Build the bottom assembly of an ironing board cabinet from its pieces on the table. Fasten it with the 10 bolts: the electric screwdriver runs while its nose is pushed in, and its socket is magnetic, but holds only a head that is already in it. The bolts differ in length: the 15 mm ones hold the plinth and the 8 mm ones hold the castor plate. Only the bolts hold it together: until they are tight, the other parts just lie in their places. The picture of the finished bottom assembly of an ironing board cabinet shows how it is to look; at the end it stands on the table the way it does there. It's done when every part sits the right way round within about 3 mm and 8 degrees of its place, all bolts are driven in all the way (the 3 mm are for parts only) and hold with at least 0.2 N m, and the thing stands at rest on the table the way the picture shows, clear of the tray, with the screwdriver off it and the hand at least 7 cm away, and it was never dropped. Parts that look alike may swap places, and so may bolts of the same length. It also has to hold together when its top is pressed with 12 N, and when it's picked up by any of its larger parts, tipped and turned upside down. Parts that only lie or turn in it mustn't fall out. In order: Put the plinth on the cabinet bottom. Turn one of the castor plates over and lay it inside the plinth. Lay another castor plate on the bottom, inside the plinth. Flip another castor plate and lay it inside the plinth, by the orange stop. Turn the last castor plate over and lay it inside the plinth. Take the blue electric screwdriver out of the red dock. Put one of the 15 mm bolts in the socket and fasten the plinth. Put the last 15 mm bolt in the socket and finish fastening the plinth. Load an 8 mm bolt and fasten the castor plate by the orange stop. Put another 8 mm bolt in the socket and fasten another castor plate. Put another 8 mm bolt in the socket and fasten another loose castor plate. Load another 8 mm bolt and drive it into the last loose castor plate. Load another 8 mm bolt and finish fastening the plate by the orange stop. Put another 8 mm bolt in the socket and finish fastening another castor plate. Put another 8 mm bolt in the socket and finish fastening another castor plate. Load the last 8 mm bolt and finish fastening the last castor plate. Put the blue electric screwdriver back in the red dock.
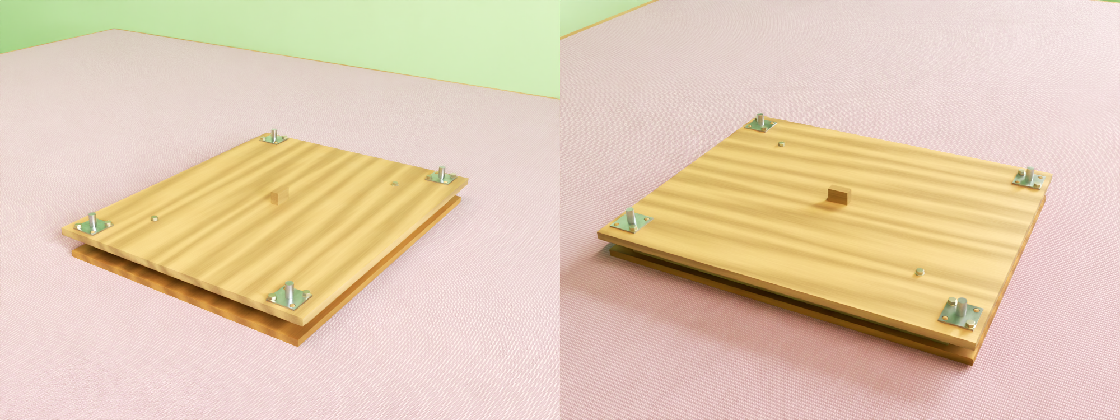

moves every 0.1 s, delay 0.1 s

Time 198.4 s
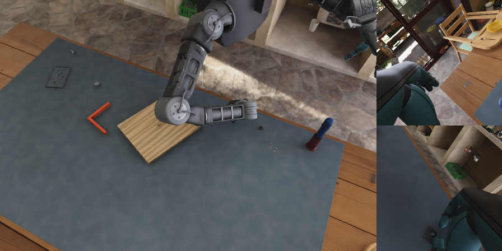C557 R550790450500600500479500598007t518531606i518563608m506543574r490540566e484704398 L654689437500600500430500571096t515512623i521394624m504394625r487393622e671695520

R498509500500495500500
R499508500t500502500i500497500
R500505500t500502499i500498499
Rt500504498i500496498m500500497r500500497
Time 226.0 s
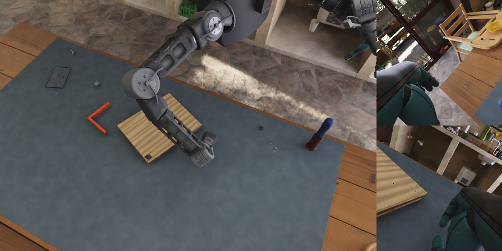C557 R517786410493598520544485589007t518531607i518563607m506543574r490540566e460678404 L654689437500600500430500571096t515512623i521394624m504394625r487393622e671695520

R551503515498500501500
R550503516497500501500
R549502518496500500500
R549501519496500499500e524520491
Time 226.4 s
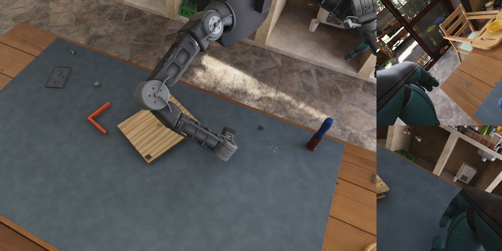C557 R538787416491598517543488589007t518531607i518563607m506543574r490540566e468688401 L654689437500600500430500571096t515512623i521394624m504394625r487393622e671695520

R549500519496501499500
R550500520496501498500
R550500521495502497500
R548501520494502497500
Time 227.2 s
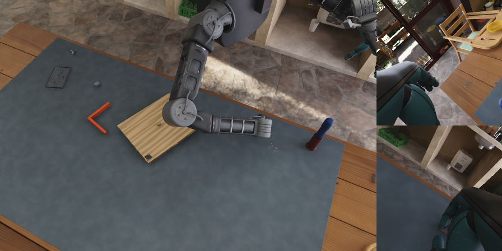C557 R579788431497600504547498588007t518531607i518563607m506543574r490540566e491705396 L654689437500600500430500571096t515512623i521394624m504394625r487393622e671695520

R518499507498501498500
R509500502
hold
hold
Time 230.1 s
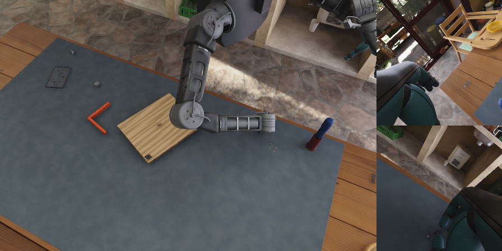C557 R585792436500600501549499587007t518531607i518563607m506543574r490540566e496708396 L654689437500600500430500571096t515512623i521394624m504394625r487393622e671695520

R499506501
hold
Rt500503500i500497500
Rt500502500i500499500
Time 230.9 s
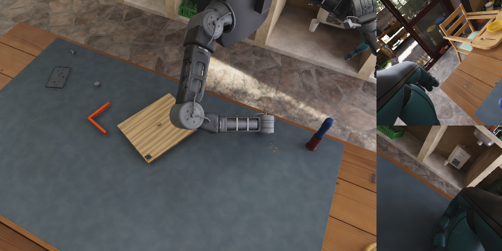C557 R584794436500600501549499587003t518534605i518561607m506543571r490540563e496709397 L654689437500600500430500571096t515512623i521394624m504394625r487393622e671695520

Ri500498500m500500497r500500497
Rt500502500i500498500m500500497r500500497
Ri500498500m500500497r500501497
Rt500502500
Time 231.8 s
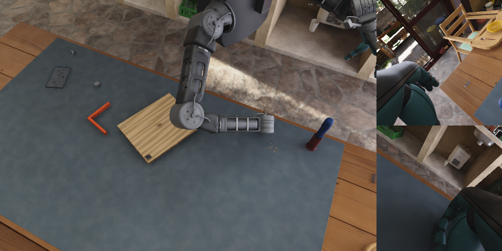C557 R584794436500600501549499587000t518538605i519557607m506544565r490542558e496709397 L654689437500600500430500571096t515512623i521394624m504394625r487393622e671695520

hold
hold
hold
hold
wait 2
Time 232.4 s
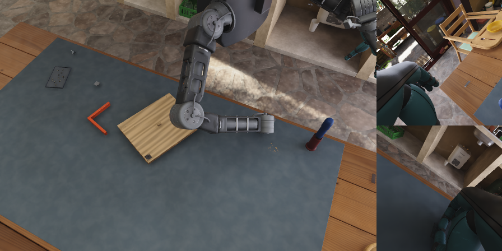C557 R584794436500600501549499587000t518538605i519556606m506544565r490542557e496709397 L654689437500600500430500571096t515512623i521394624m504394625r487393622e671695520

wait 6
R500498500
R500492500
R500485500
R500481500
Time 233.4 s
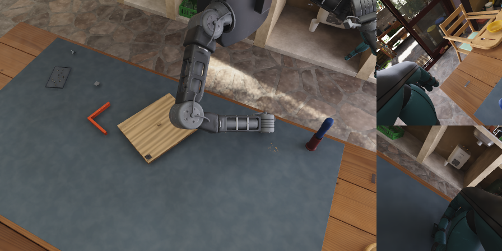C557 R584792436500600501548499587000t518538605i519556606m506544565r490542557e496709396 L654689437500600500430500571096t515512623i521394624m504394625r487393622e671695520

R500480500
R501484500
R501490500
R500496500
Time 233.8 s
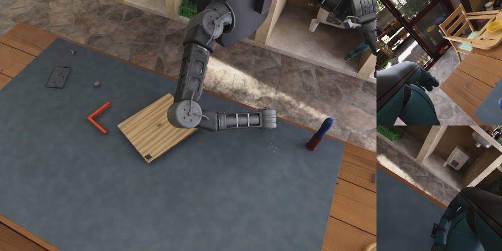C557 R584785436500600501549499587000t518538605i519556606m506544565r490542557e494706395 L654689437500600500430500571096t515512623i521394624m504394625r487393622e671695520

hold
R500500500
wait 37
R499500500
R491498499501500500500
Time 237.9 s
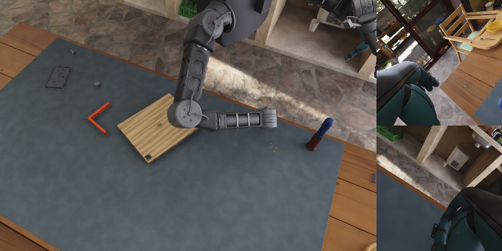C557 R584784436500600501548499587000t518538605i519556606m506544565r490542557e494705395 L654689437500600500430500571096t515512623i521394624m504394625r487393622e671695520

R482495498503501500500
R470493497505503500500
R462492496507504501500i500498500
R455492495508505501500
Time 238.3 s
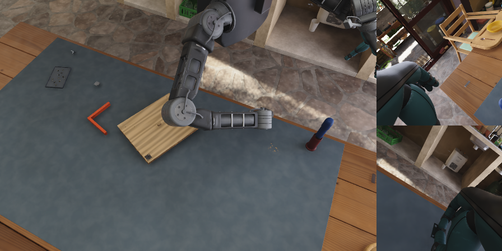C557 R578783436501600504550496586000t518538605i519556606m506544565r490542557e487702396 L654689437500600500430500571096t515512623i521394624m504394625r487393622e671695520

R453493494508506501500t501502499
R451497495507507500500t501503499
R450500495506508500500i501497499
R449500497504509500500
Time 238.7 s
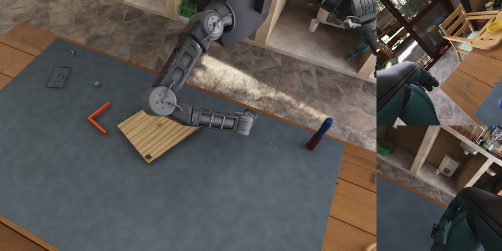C557 R559780434501599515557487581000t518538605i519556607m506544565r490542557e470691400 L654689437500600500430500571096t515512623i521394624m504394625r487393622e671695520

R449500498502509501500
R449500499501510501500
R449500500499510500500
R449500501496511501500
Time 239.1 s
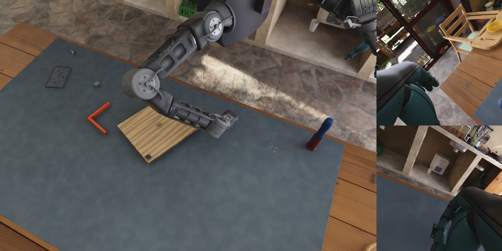C557 R538780433503598519568484572000t518539605i519556607m506544565r490542557e458675406 L654689437500600500430500571096t515512623i521394624m504394625r487393622e671695520

R450501503493511502500
R456501504491510502500
R463500504491508502500i500497498e488474519
R474500503493505502500
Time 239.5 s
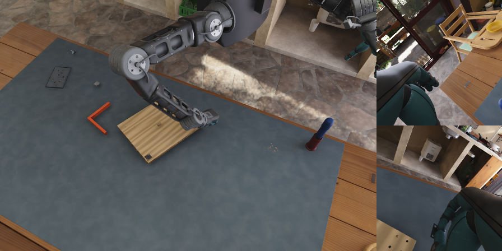C557 R517780434503600509578492561000t518539605i519556607m506544565r490542557e452659413 L654689437500600500430500571096t515512623i521394624m504394625r487393622e671695520

R484501501495503502500
R493501500
R498500500499500501500
hold
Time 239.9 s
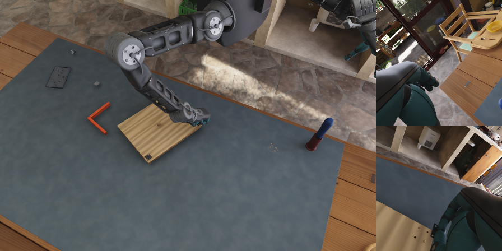C557 R509780435501600501582498557000t518539605i519556607m506544565r490542557e449654418 L654690437500600500430500571096t515512623i521394624m504394625r487393622e671695520

hold
hold
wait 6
Rt500503500
hold
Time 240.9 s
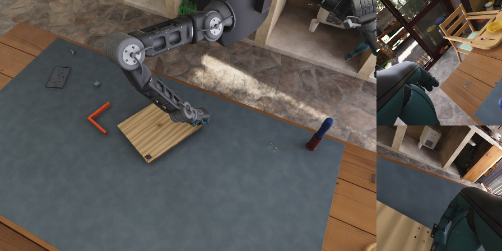C557 R509780435501600501582499558000t518539605i519556607m506544565r490542557e449654417 L654689437500600500430500571096t515512623i521394624m504394625r487393622e671695520

R499501501500500499500t500503499
R496506505500498498500
R494510508501496498500
R494512509501496498500
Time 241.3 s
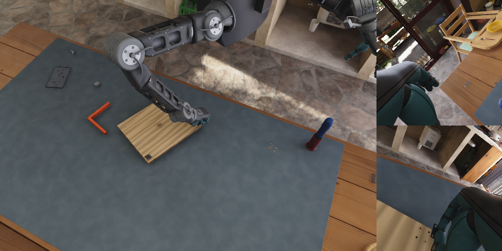C557 R509781435502600501581498558000t518539606i519556607m506544565r490542557e449655418 L654689437500600500430500571096t515512623i521394624m504394625r487393622e671695520

R496510506501497498500
R497509503
R499507501
R500504500
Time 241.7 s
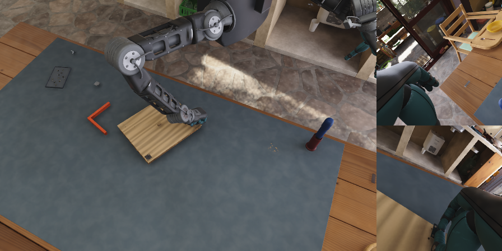C557 R507786438504600503578495562000t518539606i519556607m506544565r490542557e449659417 L654689437500600500430500571096t515512623i521394624m504394625r487393622e671695520

hold
hold
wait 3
R500501500
R499503500
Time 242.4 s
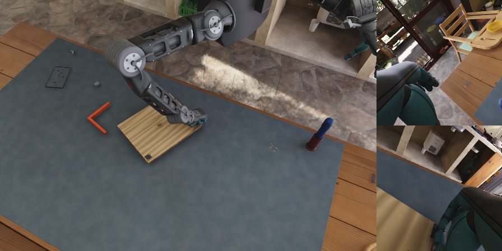C557 R507787438504600503578495562000t518539606i519556607m506544565r490542557e449660416 L654689437500600500430500571096t515512623i521394624m504394625r487393622e671695520

R500503500
R500503500
R500503499
R500500500i500498500
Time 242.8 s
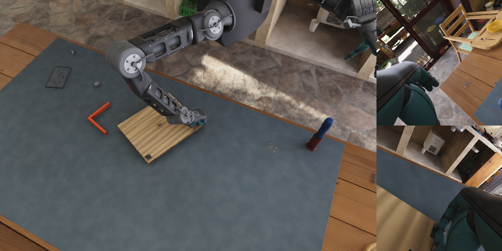C557 R507788438504600503578495562000t518539605i519555606m507544565r490542557e449661416 L654689437500600500430500571096t515512623i521394624m504394625r487393622e671695520

hold
hold
Rt500502499i500498499
hold
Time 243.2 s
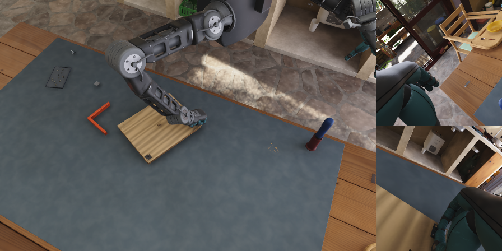C557 R507788438504600503578495562000t518540605i519554607m506544565r490542557e449661416 L654689437500600500430500571096t515512623i521394624m504394625r487393622e671695520

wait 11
R501500499
hold
R501501500
hold
hold
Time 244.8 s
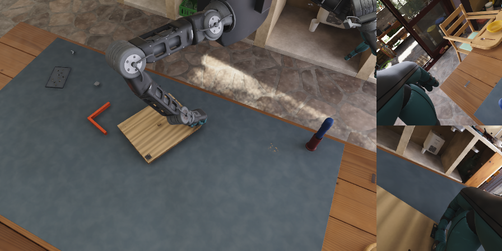C557 R507788438504600503578495562000t518541605i519554606m506544565r490542557e449661416 L654689437500600500430500571096t515512623i521394624m504394625r487393622e671695520

Rt500502500
hold
hold
Re504499495
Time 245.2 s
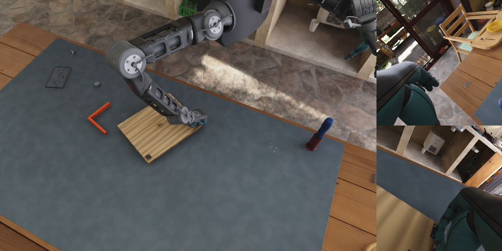C557 R507788438504600503578495562000t518541605i519554606m506544565r490542557e449661416 L654689437500600500430500571096t515512623i521394624m504394625r487393622e671695520

hold
Rt500501500i500499500
Rt500499500i500501500
Rt500497500i500503500
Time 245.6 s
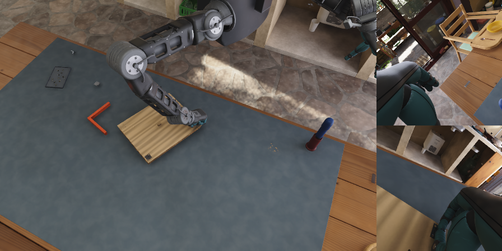C557 R507788438504600503578495562000t518541605i519554607m506544565r490542557e450660415 L654689437500600500430500571096t515512623i521394624m504394625r487393622e671694520

R501501500t500497500
hold
Rt500496501i499504501
Rt499491501i498508501m500499504r500499504
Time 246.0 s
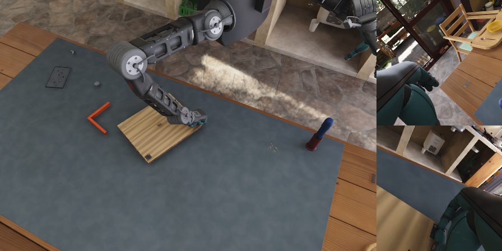C557 R507788438504600503578495562000t518539605i519556606m506544565r490542557e450661415 L654690437500600500430500571096t515512623i521394624m504394625r487393622e671694520

Rt499489502i498509502m500500506r500499505
Rt499493502i499504501m500499507r500499506
Rt500497502m500500505r500499505
R500497499t500499501i500499500m500500503
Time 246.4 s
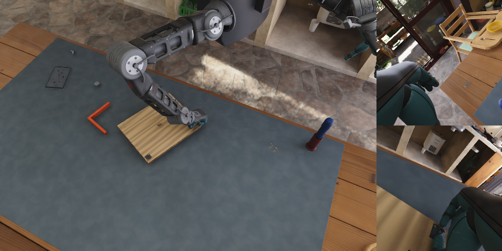C557 R507788438504600503578495562008t517531605i518564608m506544571r490541562e450660415 L654689437500600500430500571096t515512623i521394624m504394625r487393622e671694520

R500493499
R501488498499500501500t500499501m500500501r500500501
R503486496499500503500t500500501
R505487495499500503500t500501500
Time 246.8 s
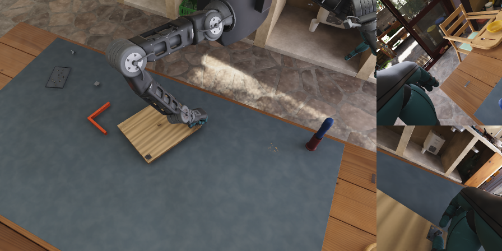C557 R507785438504600502579496562008t517530606i518564608m507543573r490540565e450658415 L654690437500600500430500571096t515512623i521394624m504394625r487393622e671694520

R505491494499500502500
R503495496499500501500
R501498498499500501500
hold
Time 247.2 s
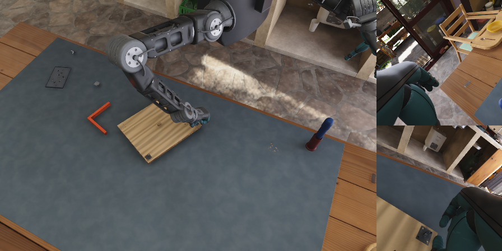C557 R509781436500600501579499562008t517531606i518564608m507543574r490540566e451654415 L654689437500600500430500571096t515512623i521394624m504394625r487393622e671694520

hold
hold
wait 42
B500499498
B500498492
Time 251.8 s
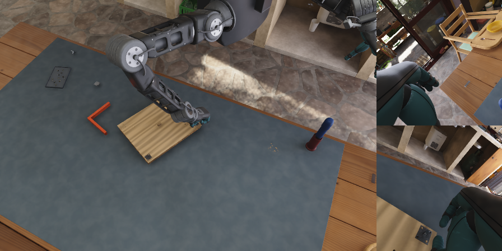C557 R509781435500600500579500562007t517531606i518564608m507543574r490540566e451653415 L654689437500600500430500571096t515512623i521394624m504394625r487393622e671694520

B501496482
B503493471
B505489460
B505487450
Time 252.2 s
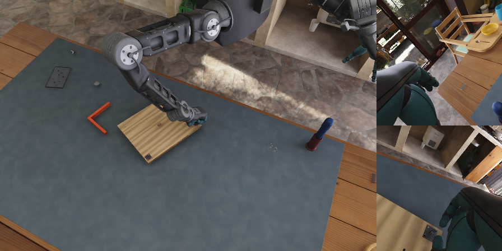C557 R505781436500600500581500558007t517531606i518564608m507543574r490540566e446653418 L649690431500600500433500574096t515512623i521394624m504394625r487393622e671694513

B506485441
B508483434
B511481428
B512481423
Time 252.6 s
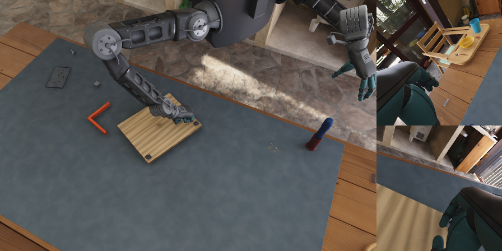C557 R489781439500600500590500544007t517531606i518564608m507543574r490540566e428653430 L631690410500600500446500584096t515512623i521394624m504394625r487393622e666694487

B514481419
B515481417
B516481417
B517483418
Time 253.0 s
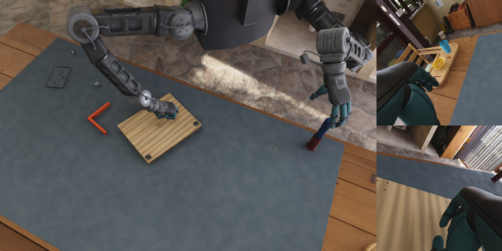C557 R471781444500600500597500522007t517531606i518564608m507543574r490540566e409653450 L602690384500600500467500594096t515512623i521394624m504394625r487393622e653694452

B518485421
B517486425
B516488431
B515491437
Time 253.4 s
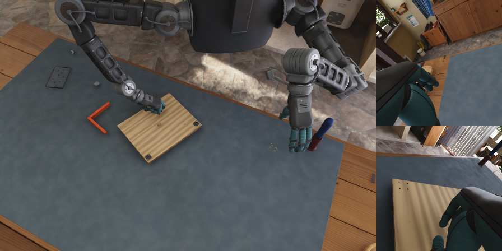C557 R455781453500600500600500500007t517531606i518564608m507543574r490540566e397653473 L570689365500600500489500599096t515512623i521394624m504394625r487393622e635694419

B513493445
B511495455
R500500501 B509496465
B506497476
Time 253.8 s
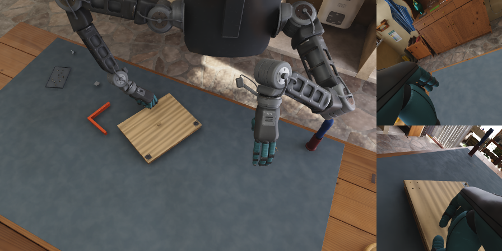C557 R447781461500600500599500483007t517531606i518564608m507543574r490540566e393653491 L546689356500600500506500600096t515512623i521394624m504394625r487393622e619694398

B503499487
hold
hold
hold
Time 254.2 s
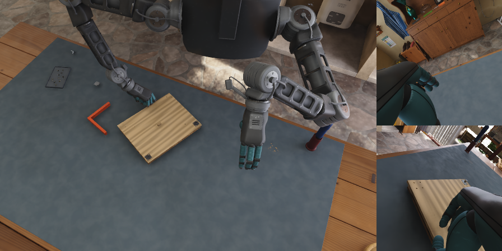C557 R446781464500600500598500479007t517531606i518564608m507543574r490540566e393653496 L539689354500600500510500599096t515512623i521394624m504394625r487393622e614694393

hold
hold
hold
hold
